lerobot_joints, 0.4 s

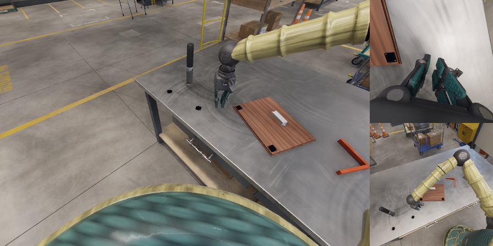R joints 123 26 52 108 -65 -63 -123, 692 -47 73, -1 -1 -100, -14 99 -1, 16. Torso joints 480. Camera 126 15 564, 63 12 -77, 19 -98 0
{"j1.pos": 123.4, "j2.pos": 26.1, "j3.pos": 51.8, "j4.pos": 107.8, "j5.pos": -65.2, "j6.pos": -62.9, "j7.pos": -123.3, "grip.pos": 14, "t1.pos": 480.1}

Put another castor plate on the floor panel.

{"j1.pos": 123.4, "j2.pos": 16.8, "j3.pos": 52.1, "j4.pos": 106.0, "j5.pos": -61.8, "j6.pos": -59.1, "j7.pos": -102.0, "grip.pos": 14, "t1.pos": 480.0}
